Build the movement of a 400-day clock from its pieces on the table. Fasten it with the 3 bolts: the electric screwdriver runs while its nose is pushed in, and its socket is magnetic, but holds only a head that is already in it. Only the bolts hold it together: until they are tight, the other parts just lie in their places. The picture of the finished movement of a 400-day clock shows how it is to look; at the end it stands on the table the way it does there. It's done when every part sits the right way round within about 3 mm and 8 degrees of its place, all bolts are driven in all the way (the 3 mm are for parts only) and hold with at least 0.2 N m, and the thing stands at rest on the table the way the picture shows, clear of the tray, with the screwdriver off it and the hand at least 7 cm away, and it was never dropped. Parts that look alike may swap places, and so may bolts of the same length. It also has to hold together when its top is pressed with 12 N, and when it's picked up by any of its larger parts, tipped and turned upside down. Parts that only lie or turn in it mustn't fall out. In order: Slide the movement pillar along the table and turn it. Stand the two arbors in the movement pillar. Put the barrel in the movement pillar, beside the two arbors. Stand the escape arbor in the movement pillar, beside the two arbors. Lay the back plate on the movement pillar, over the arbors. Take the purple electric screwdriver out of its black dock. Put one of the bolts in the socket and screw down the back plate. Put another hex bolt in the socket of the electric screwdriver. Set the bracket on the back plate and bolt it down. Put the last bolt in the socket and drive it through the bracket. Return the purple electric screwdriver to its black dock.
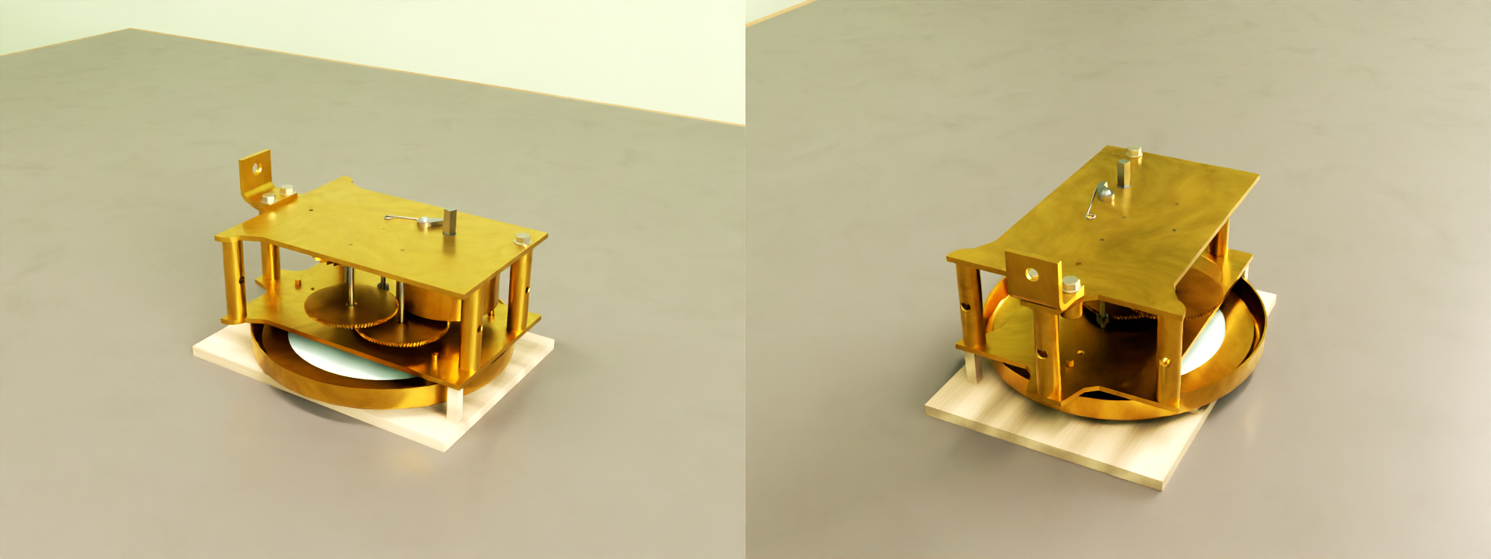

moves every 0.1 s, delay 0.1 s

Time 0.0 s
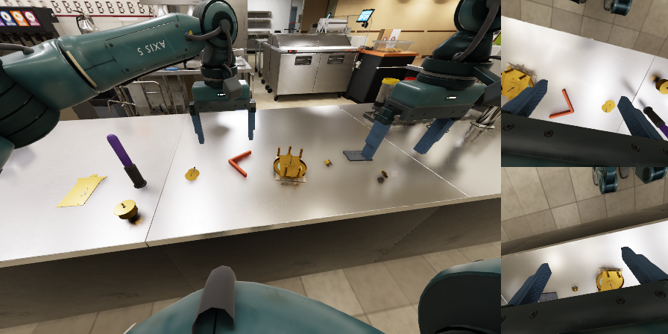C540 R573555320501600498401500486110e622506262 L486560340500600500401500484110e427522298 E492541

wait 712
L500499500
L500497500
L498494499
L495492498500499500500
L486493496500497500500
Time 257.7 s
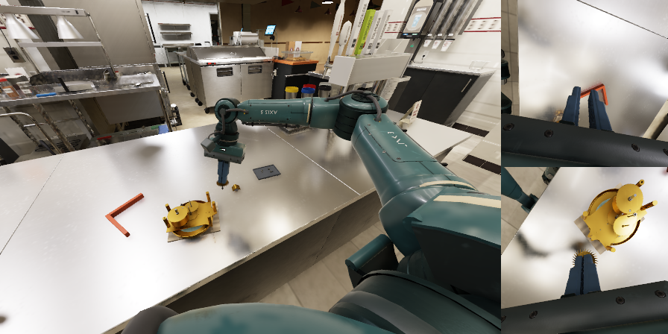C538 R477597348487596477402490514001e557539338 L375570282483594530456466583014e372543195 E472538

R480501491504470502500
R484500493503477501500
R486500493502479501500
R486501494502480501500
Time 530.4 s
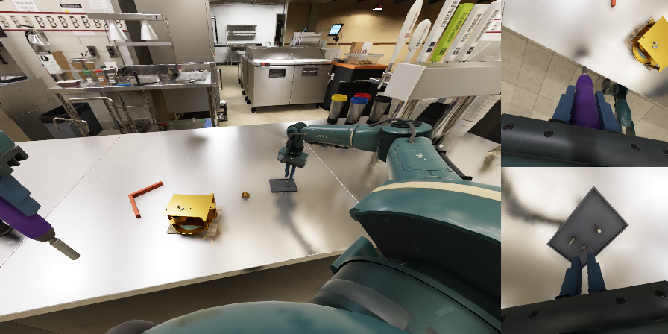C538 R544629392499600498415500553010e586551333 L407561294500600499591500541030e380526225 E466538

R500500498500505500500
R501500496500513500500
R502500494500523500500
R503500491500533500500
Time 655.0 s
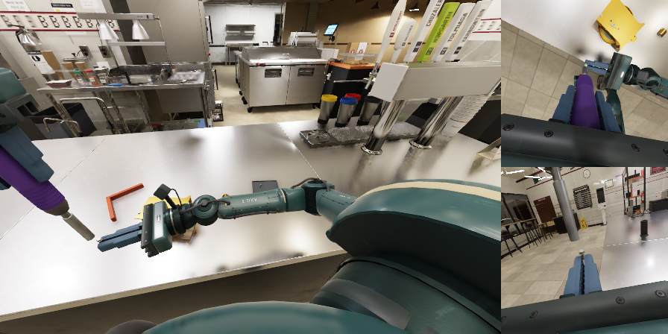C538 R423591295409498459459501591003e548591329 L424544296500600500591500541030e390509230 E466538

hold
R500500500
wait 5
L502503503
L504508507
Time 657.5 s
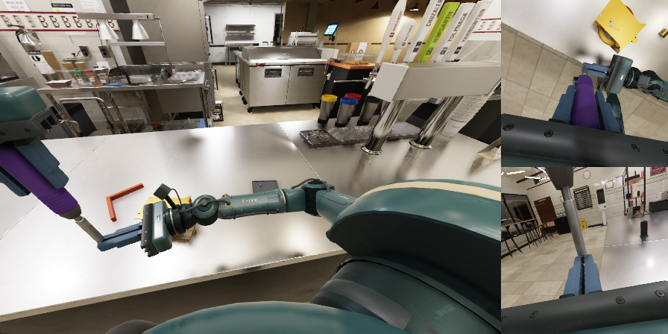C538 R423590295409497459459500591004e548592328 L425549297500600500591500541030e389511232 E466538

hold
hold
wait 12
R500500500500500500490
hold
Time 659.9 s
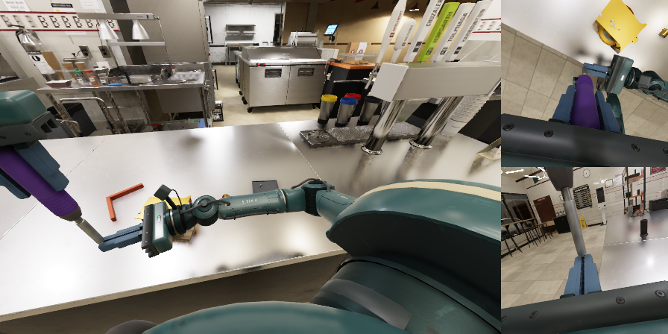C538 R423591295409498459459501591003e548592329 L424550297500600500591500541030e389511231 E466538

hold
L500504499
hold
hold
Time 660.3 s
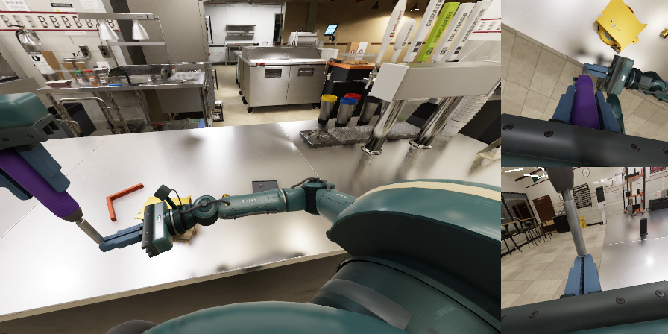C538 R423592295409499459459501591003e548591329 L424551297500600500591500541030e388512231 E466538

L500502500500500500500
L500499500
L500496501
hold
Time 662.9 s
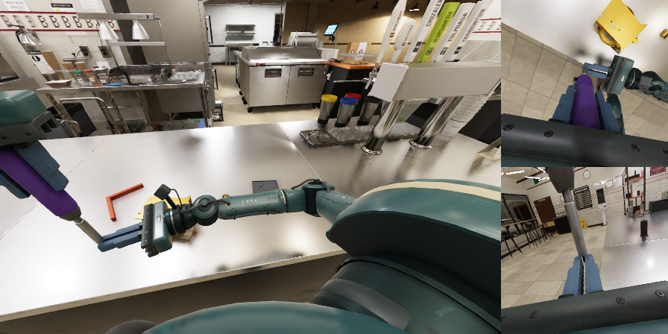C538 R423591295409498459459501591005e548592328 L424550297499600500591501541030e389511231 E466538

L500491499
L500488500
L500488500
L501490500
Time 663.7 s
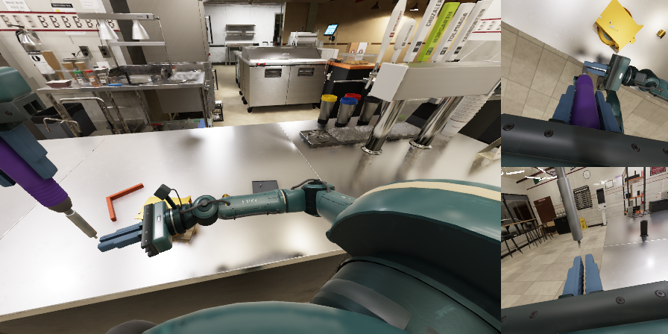C538 R423591295409498459459501591005e548592328 L424544297499600500591501541030e390509232 E466538

hold
hold
hold
hold
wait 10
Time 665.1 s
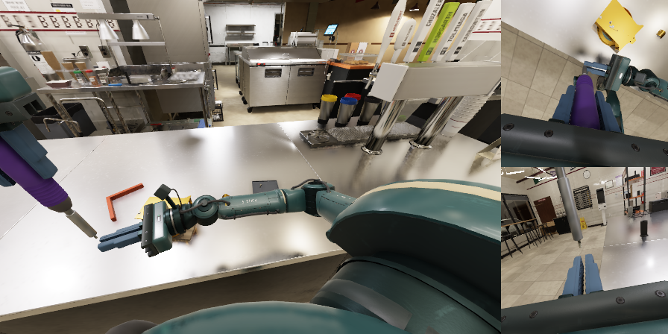C538 R423591295409498459459501591005e548592328 L424544297499600500591501541030e390509232 E466538

hold
hold
hold
hold
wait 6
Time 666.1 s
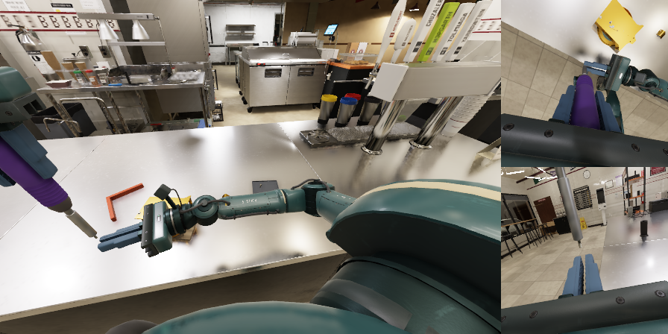C538 R423591295409498459459501591005e548592328 L424544297499600500591501541030e390509232 E466538

hold
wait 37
R500500500500500500508
R502500501 L500498500
R505500502 L500497500
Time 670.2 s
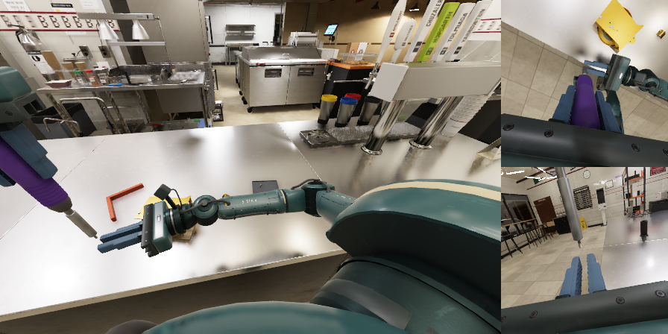C538 R423591295409498459459501591013e548592328 L424544297499600500591501541030e390509232 E466538

R511500505498500498497 L499495500
R518501510495500496500 L498494500
R523504517489502491500 L493500499
R525508522481504486508 L486510498e493504492
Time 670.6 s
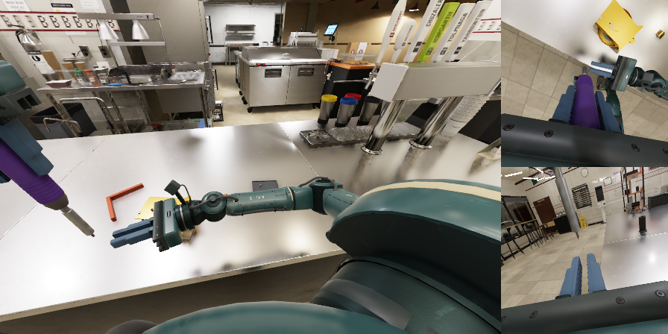C538 R429591298408500460460508591010e553591329 L423542297499600500591500541030e390508232 E466538

R524511526474506481500 L478522496
R523514527469508478508 L473531495
R522514529466510477500 L473534495
R522513529466511478503 L477529497
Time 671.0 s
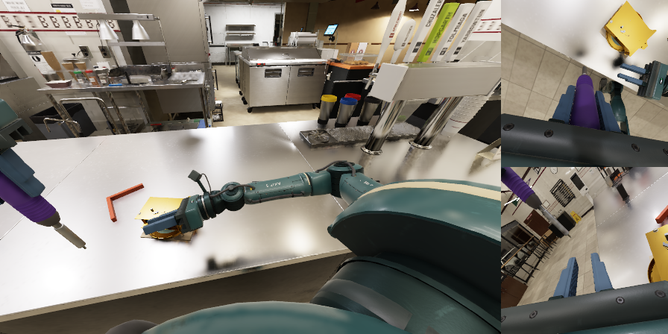C538 R439597310406512467478554582022e564580333 L414554295499600500591500541030e386514227 E466538

R522513529466513478500 L484520498
R521515528466515479504 L491510498
R521515529466516480500 L495504498
R522516528466518480504
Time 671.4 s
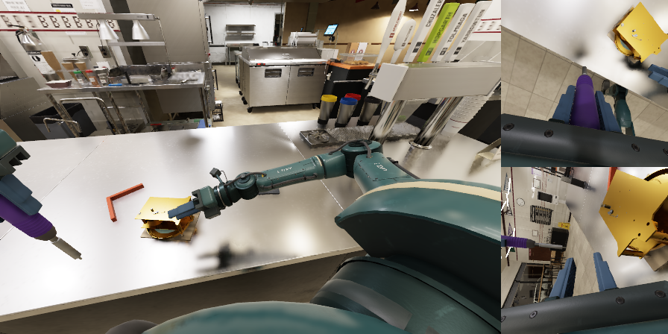C538 R449603322407528476515589543029e571565337 L407561294499600500591500541030e382519223 E466538

R523516528467519481500
R524516528467520482503
R524515529467522484500
R522513529468524484500
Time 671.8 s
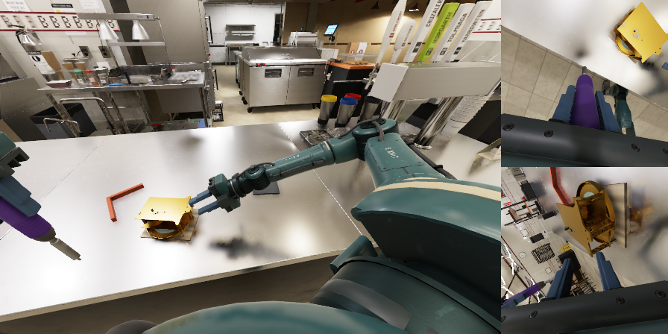C538 R459610334411543485545588487036e574552338 L407562294499600500591501541030e382520223 E466538

R522513528469525485500
R522513529470526486500e492470502
R523515529470528487500
R523515529471529488505
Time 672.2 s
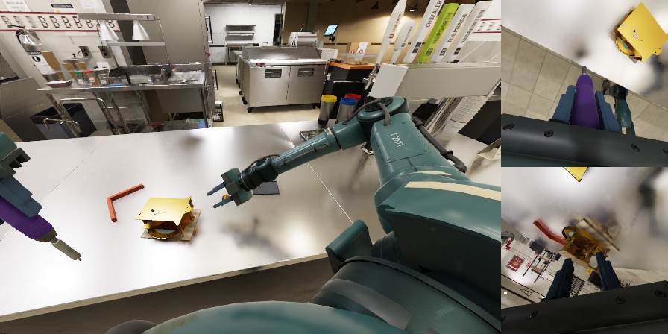C538 R469616347418557495545559433036e574542338 L407562294499600500591501541030e382520223 E466538

R522516526473528489500e495487500
R519513523477525491500e500496499
R517512521480524493497e502500499
R515513520482523494500e499501500
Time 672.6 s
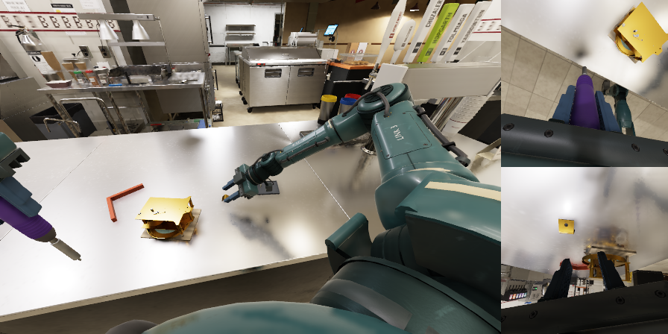C538 R478622358427568502517521404039e572535338 L407562294499600500591501541030e382520223 E466538

R511514518484521495500
R504512513489515496500
R498510507494508498500
R496507503
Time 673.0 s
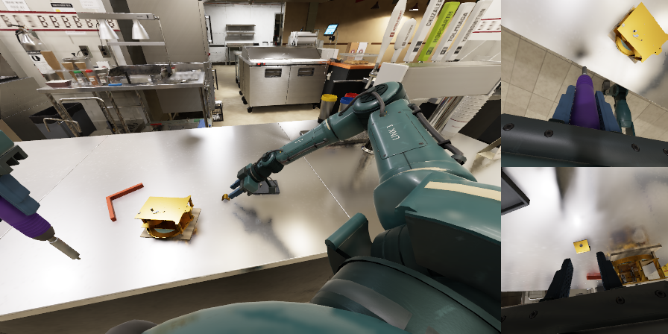C538 R481626365433574506492501400038e570535339 L407561294499600500591501541030e382519223 E466538

R497504501499501500500
R498501500
L500499500
hold
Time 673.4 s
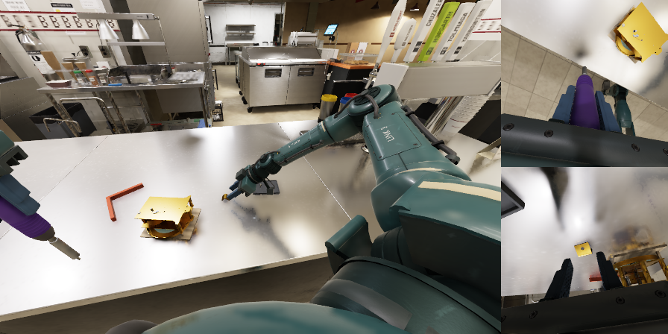C538 R480628366433574506490500400038e568536340 L407561294499600500591501541030e382519223 E466538

hold
hold
hold
hold
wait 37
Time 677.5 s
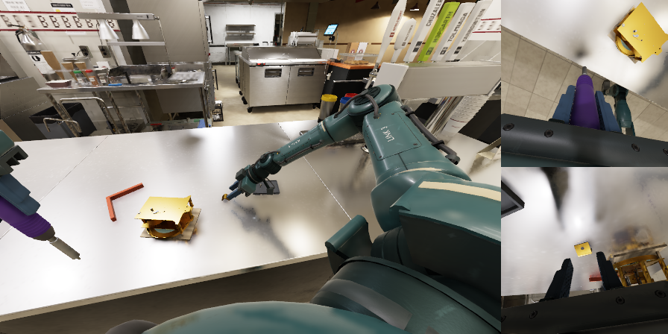C538 R480628366433574506490500400038e568536340 L407561294499600500591501541030e382519223 E466538

hold
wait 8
R499501500500499500500
R498502500500496500500
R495505500500494500500
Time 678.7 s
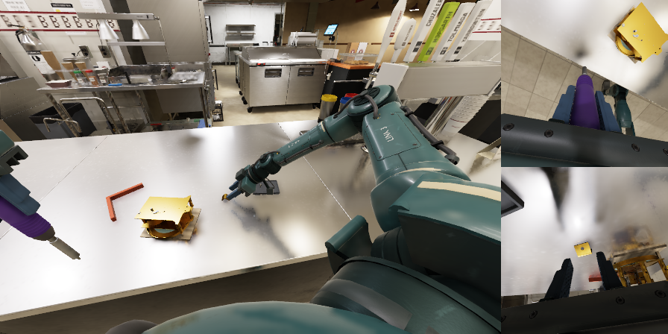C538 R480628366433574505492500400038e568536340 L407561294499600500591501541030e382519223 E466538

R490508500501493500500
R488510500501494500500
R490509500
R493507500
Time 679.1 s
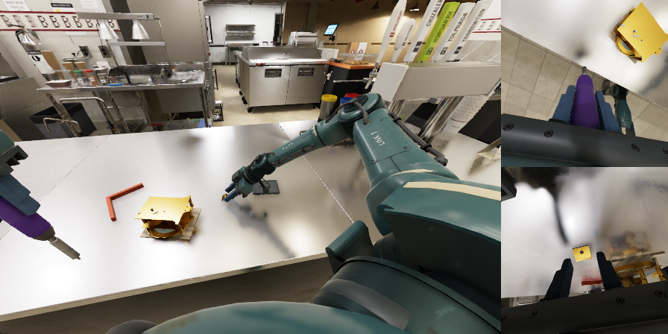C538 R476632366433574500501501400038e564541341 L407561294499600500591501541030e382519223 E466538

R496504501
R498502501
hold
hold
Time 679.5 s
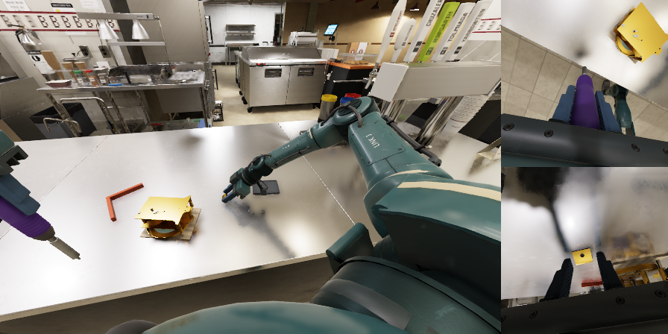C538 R474633366433574500501501400038e562543342 L407561294499600500591501541030e382519223 E466538

R500500500500500500462
hold
hold
hold
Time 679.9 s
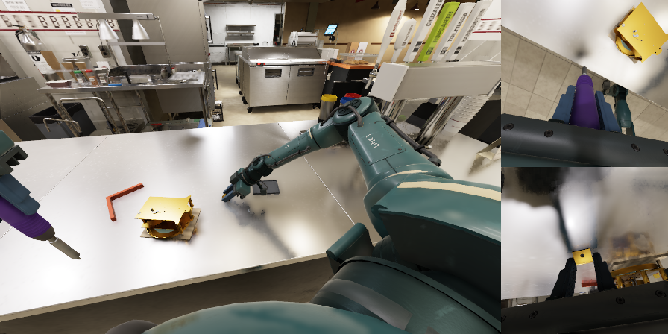C538 R474633366433574500501501400024e562543342 L407561294499600500591501541030e382519223 E466538

hold
hold
hold
hold
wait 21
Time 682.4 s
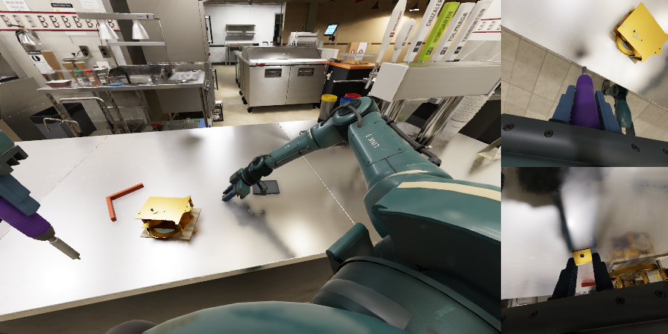C538 R474633366433574500501501400024e562543342 L407561294499600500591501541030e382519223 E466538

hold
hold
hold
hold
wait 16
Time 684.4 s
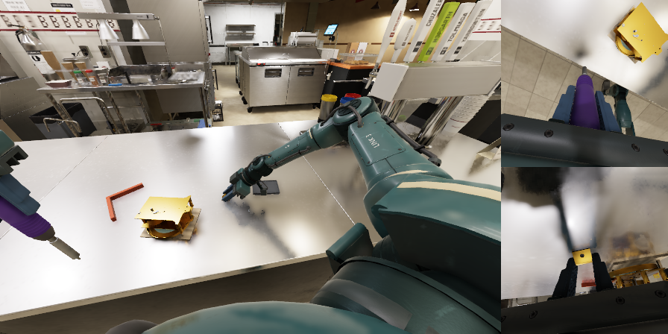C538 R474633366433574500501501400024e562543342 L407561294499600500591501541030e382519223 E466538

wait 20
R501499500 L501499501
R500498500 L503499503
R500495500 L507499508
R500490499 L514499516
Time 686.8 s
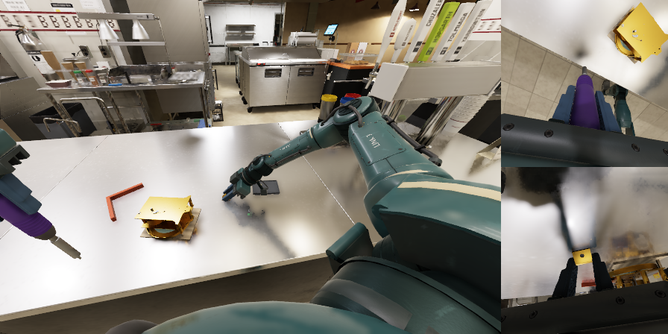C538 R474633366433574500501501400024e562542342 L408561295499600500591501541030e382519224 E466538

R500485499502497500500 L521499524e513492526
R498482499507493502500e509494498 L529499531
R496481497512488504500 L534499535
R494482495519483507500 L535499537
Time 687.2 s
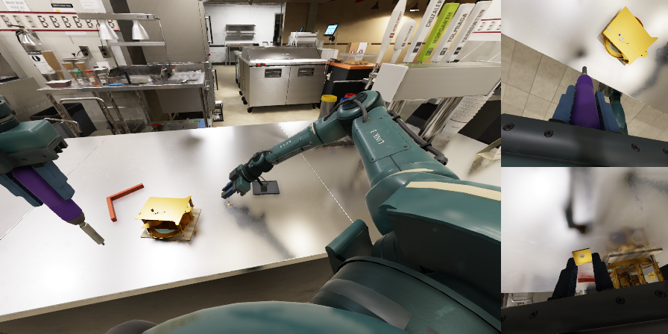C538 R474628365432573500506505400024e564540341 L416562305500600500591501541030e387517235 E466538

R492482493526478509500 L534498538
R492482491530476509500 L534497537
R492482490532476509500 L535497537
R491483490533476510500 L534498538
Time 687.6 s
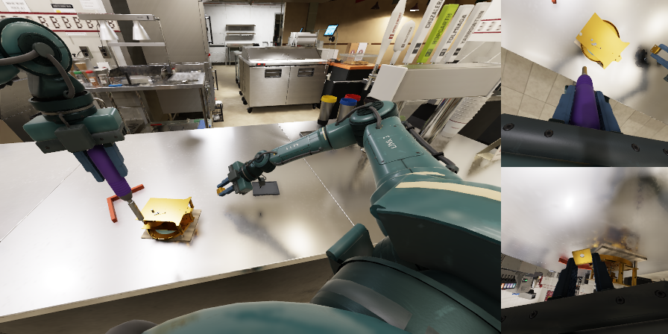C538 R471621362424565503532542415024e572544339 L431562321499600499591501541030e400517252 E466538

R491484491534477510500 L532500537
R491486490535478509500 L528502533
R489488488536480509500 L521504526
R488492486536482509500 L513507516
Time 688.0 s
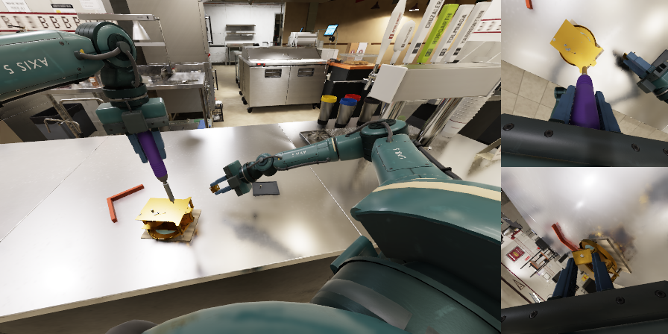C538 R467614358414551504546580462024e579553336 L445563337500600499591501541030e418519266 E466538

R488495485537483509500 L506509509
R487496484538484509500 L502510503
R487496485538486509500 L500507500
R488496484539487508500 L500504499
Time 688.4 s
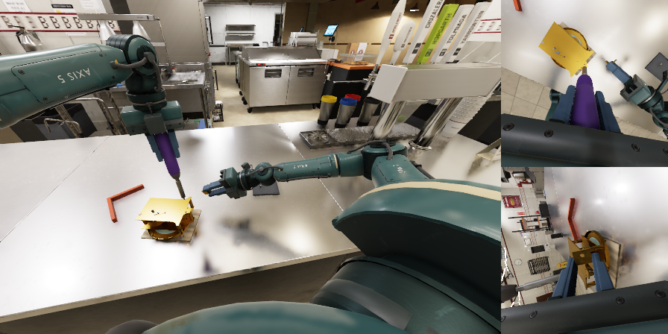C538 R462612352407537505537590523024e581566332 L449567342499600500591501541030e424521270 E466538

R489496485538489508500 L500501500
R488497485538490508500 L500500500
R488498485539491508500
R488497485540493508500
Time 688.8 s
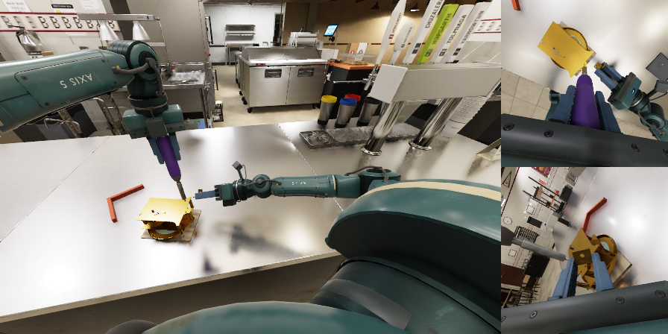C538 R456611346403522505519564574024e581581325 L449568342499600500591501541030e424522270 E466538

R490499486538495507500e493541474
R491502487533496506500
R493504490526497505500
R496507494516499504500
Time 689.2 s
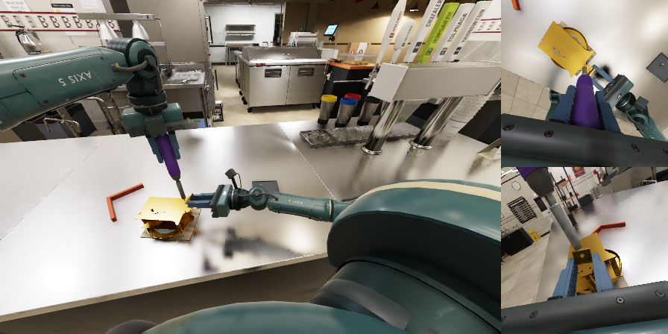C538 R452609340400508505506516598024e578598314 L449567342499600500591501541030e424522270 E466538

R498508497508500502500
R499506499
hold
R500501499500499500500
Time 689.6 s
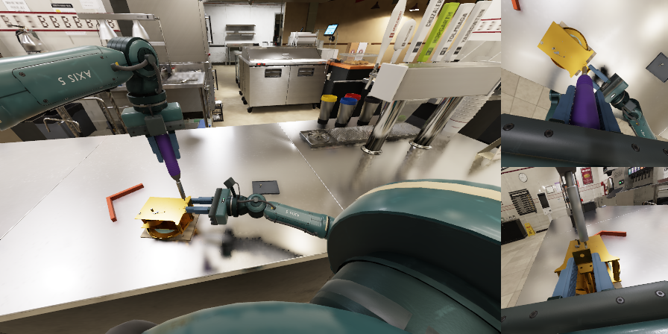C538 R451612338400504505505500600024e575606306 L449567342499600500591501541030e424521270 E466538

hold
R500500500500500500500
hold
hold
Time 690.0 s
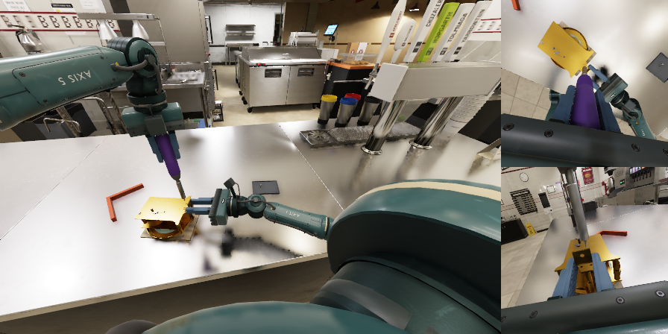C538 R451612338400504505505500600024e575606305 L449567342499600500591501541030e424522270 E466538

hold
hold
hold
hold
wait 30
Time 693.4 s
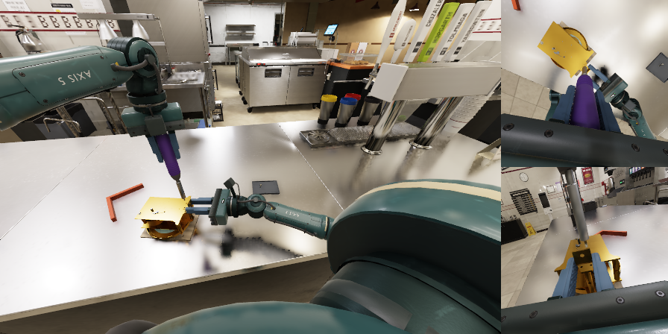C538 R451612338400504505505500600024e575606306 L449567342499600500591501541030e424522270 E466538

hold
hold
hold
hold
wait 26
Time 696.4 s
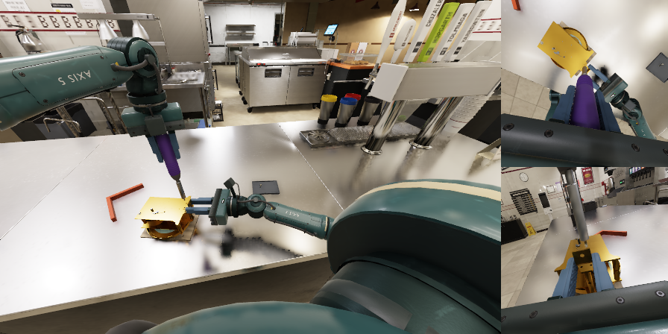C538 R451612338400504505505500600024e575606306 L449567342499600500591501541030e424522270 E466538

hold
hold
hold
hold
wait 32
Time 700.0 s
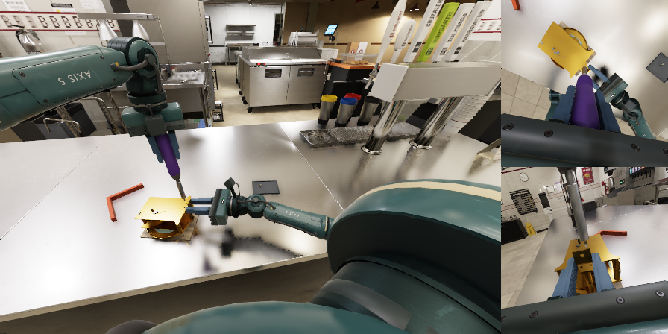C538 R451612338400504505505500600024e575606306 L449567342499600500591501541030e424522270 E466538

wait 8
R500501500
R500502500
R500503499
R499505500500501501500
R499507500
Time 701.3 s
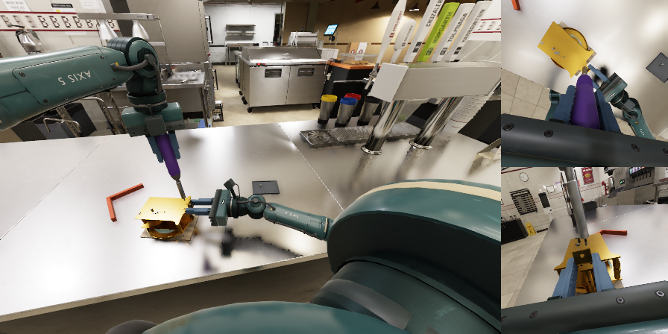C538 R451613338400504505505500600024e575607305 L449567342499600500591501541030e424522270 E466538

R499507499
R500505499
R500503500
hold
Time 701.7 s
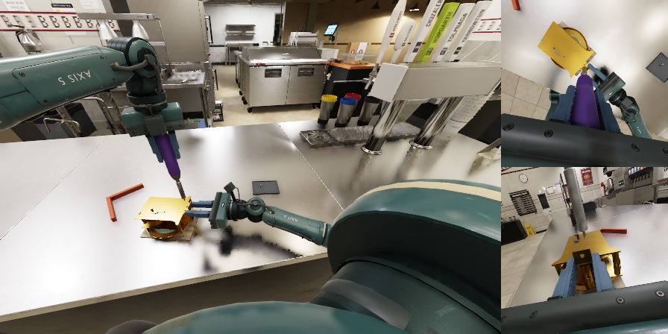C538 R450616338400503505505500600024e573609302 L449567342499600500591501541030e424522270 E466538

hold
hold
hold
hold
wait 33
